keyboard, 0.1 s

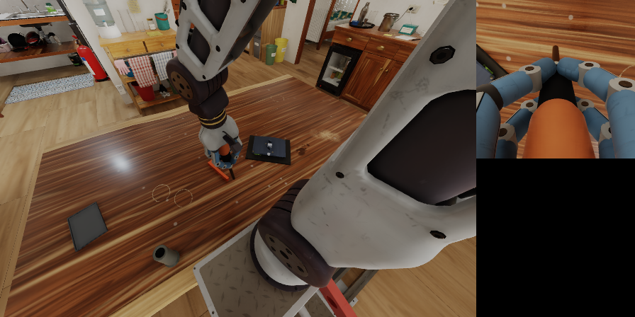R -33 362 305, 13 99 9, -78 16 -60, 0, tips 19 -7 146, 18 9 146, -18 8 146, -18 -6 146. Base. Head -34 50. Camera 1359, 0 77 64, 100 0 0

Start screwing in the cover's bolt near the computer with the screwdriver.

> d14 f2 w18 q1 l1
